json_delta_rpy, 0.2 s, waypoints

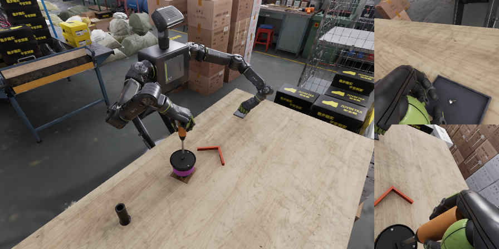R 486 -343 312, 0 4 -100, 64 77 3, 28, tips 15 24 124, 23 67 125, 6 67 125, -10 43 56, -21 41 51. L 453 317 20, -18 10 -98, 51 86 -1, 2, tips 18 -34 106, 18 -60 108, 6 -43 74, -10 -40 66, -21 -39 60. Base. Camera 950 -818 884, -52 57 -64, 74 67 -1

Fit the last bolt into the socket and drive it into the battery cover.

{"right": {"position": {"x": -0.3, "y": 0.6, "z": 1.4}, "grip": 0.14, "thumb": {"thumb_x": 1.8, "thumb_y": 21.0, "thumb_z": -5.8}, "index": {"index_x": -2.0, "index_y": -12.1, "index_z": -3.8}, "middle": {"middle_x": -0.3, "middle_y": -9.3, "middle_z": -3.2}, "ring": {"ring_x": -0.1, "ring_y": 0.2, "ring_z": -0.2}, "little": {"little_x": 0.5, "little_y": -0.8, "little_z": 0.6}}, "left": {"position": {"x": -16.7, "y": 9.5, "z": -7.0}, "thumb": {"thumb_x": 0.2, "thumb_y": -0.4, "thumb_z": 0.0}, "index": {"index_x": 0.0, "index_y": 0.2, "index_z": -0.1}, "middle": {"middle_x": 0.0, "middle_y": 0.0, "middle_z": -0.3}, "ring": {"ring_x": 0.0, "ring_y": 0.1, "ring_z": 0.0}, "little": {"little_x": 0.2, "little_y": 0.0, "little_z": 0.0}}, "base": {"forward": 0.0, "left": -0.3, "turn_left": 0.0}}
